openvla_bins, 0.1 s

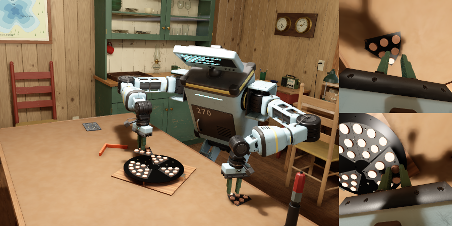R -143 173 1564, -7 96 28, -64 -26 72, 20. L 271 331 1307, -6 95 29, -97 1 -23, 28. Base. Camera 719, 6 -96 -29

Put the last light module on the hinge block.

128 128 128 128 128 128 0 128 133 129 128 128 128 65 128 128 128
